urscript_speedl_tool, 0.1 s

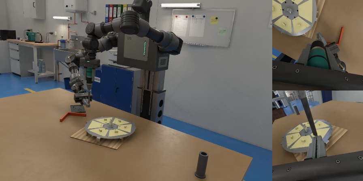R -268 476 1307, 51 23 -83, -85 0 -52, 2. L -260 302 1299, -1 100 -1, -98 -1 22, 36. Base. Camera 1353, 2 26 96, 100 -7 0

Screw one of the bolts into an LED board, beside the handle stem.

speedl(in_tool([0.005, 0.000, 0.003, 0.00, 0.00, 0.00]), a=5) # right
rq_move(254) # right
speedl(in_tool([0.000, 0.000, 0.000, -0.01, -0.01, 0.82]), a=5) # left
rq_move(255) # left
set_base([0.000, 0.000, 0.00])
